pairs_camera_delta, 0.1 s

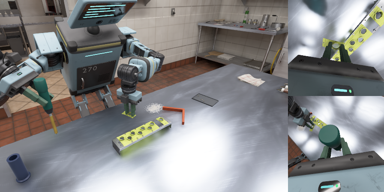R -330 11 583, 73 62 30, -6 49 -87, 29. L -68 81 842, 0 87 50, 85 27 -46, 25. Base. Camera 601, 0 -87 -49

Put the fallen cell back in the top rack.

R: position x=+1 y=-2 z=+1 rotation rx=-0.1 ry=+0.0 rz=+0.1 grip=-29 | L: position x=+1 y=-1 z=+1 rotation rx=-0.1 ry=-0.1 rz=+0.1 grip=-5 | base forward=+0 left=+1 turn_left=+0.0
